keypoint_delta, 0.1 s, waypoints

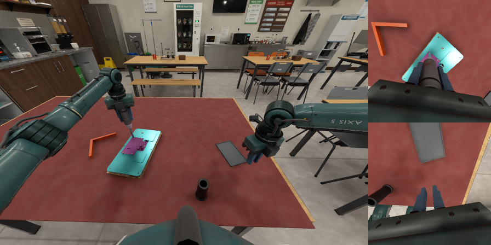R 257 394 278, 1 100 1, 96 -1 27, 16. L -289 362 499, 0 100 0, 96 0 29, 36. Base. Camera 525, 0 61 79, 100 0 0

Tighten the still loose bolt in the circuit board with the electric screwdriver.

R499500501501500500501500500 L499507501468500488536499509 B500500500
